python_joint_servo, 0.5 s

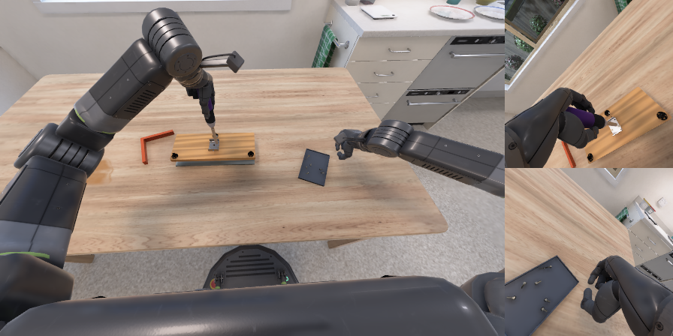R joints 71 75 -83 117 44 -57 62, 469 -345 56, 0 1 -100, 99 -11 0, 1, tips 18 35 107, 18 59 107, 6 43 74, -10 40 66, -22 39 59. L joints 79 26 -56 103 48 -105 54, 527 100 224, -7 7 -99, -100 4 7, 23, tips 16 -27 123, 24 -66 125, 6 -65 124, -10 -43 56, -22 -41 51. Torso joints 243. Base. Head -3 53. Camera 108 -6 557, 53 -3 -85, -6 -100 0
right.servo_j([1.232, 1.305, -1.446, 2.035, 0.764, -0.989, 1.089])
right.gripper.move(0.001)
right.move_thumb(0.018, 0.035, 0.107)
right.move_index(0.018, 0.059, 0.107)
right.move_middle(0.006, 0.043, 0.074)
right.move_ring(-0.010, 0.040, 0.066)
right.move_little(-0.022, 0.039, 0.059)
left.servo_j([1.374, 0.455, -0.982, 1.805, 0.831, -1.839, 0.944])
left.gripper.move(0.023)
left.move_thumb(0.016, -0.027, 0.123)
left.move_index(0.024, -0.066, 0.125)
left.move_middle(0.006, -0.065, 0.124)
left.move_ring(-0.010, -0.043, 0.056)
left.move_little(-0.022, -0.041, 0.051)
torso.move(0.243)
base.move(0.000, 0.000, 0.000)
head.move(-0.059, 0.922)

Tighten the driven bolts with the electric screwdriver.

right.move_index(0.018, 0.059, 0.108)
right.move_ring(-0.010, 0.041, 0.065)
left.servo_j([1.357, 0.460, -0.987, 1.826, 0.822, -1.837, 0.958])
left.gripper.move(0.008)
left.move_thumb(0.018, -0.049, 0.116)
left.move_index(0.023, -0.055, 0.122)
left.move_middle(0.005, -0.055, 0.121)
left.move_ring(-0.010, -0.042, 0.056)
